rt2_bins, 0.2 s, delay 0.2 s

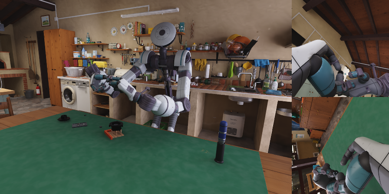R 881 -29 387, 1 100 0, 71 -1 -71, 12, tips 24 35 133, 26 81 135, 9 54 93. L 885 -4 391, -1 -100 0, -71 0 -70, 3, tips 24 -41 134, 27 -73 136, 8 -56 79. Base. Camera 1669 665 531, -86 -46 -21, -48 88 2

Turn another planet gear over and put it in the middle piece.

0 128 134 128 128 128 128 229 128 128 128 128 128 128 128 128 128 128 128 128 128 128 128 255 128 128 128 128 128 128 128 128 128 128 128 128
